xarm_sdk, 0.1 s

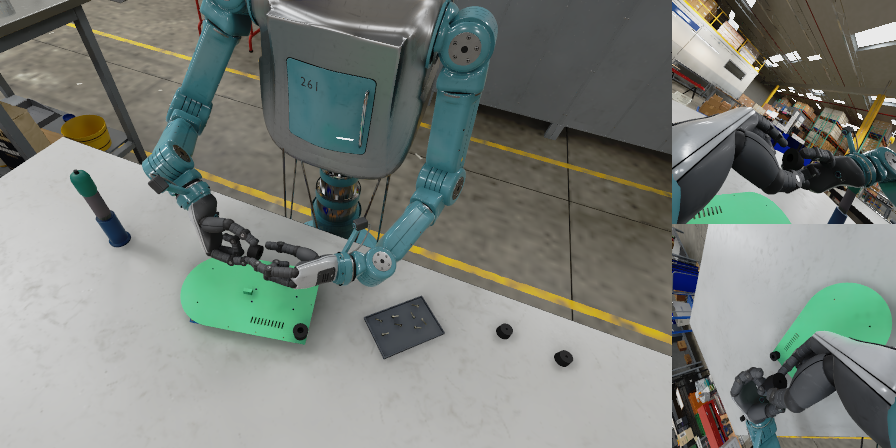R 479 -8 934, 0 100 0, 43 0 -90, 12, tips 16 27 124, 16 64 125, 7 45 63. L 477 20 935, 0 -100 0, -94 0 -35, 28, tips 15 -17 124, 15 -77 125, 7 -44 74. Base. Camera 793 251 1490, -61 -19 -77, -37 93 7
right.set_servo_cartesian([479.5, -7.6, 933.9, -89.9, -25.3, 0.0])
right.set_gripper_position(110)
right.move_thumb(15.6, 27.1, 124.0)
right.move_index(15.7, 64.2, 125.1)
right.move_middle(6.5, 44.8, 62.5)
left.set_servo_cartesian([477.3, 19.7, 935.0, -90.5, -69.6, -179.5])
left.set_gripper_position(249)
left.move_thumb(14.8, -17.0, 123.9)
left.move_index(15.4, -76.7, 124.9)
left.move_middle(6.6, -43.6, 74.3)
base.move(0.0, 0.0, 0.0)

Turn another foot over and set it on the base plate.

right.set_gripper_position(0)
right.move_thumb(16.5, 37.7, 121.2)
right.move_index(16.9, 53.6, 121.6)
right.move_middle(6.5, 44.8, 62.4)
left.set_servo_cartesian([477.7, 13.5, 935.2, -90.6, -69.6, -179.4])
left.set_gripper_position(251)
left.move_thumb(14.8, -16.8, 123.9)
left.move_index(15.4, -76.8, 124.9)
left.move_middle(6.6, -43.7, 73.6)
base.move(0.0, 0.2, 0.0)
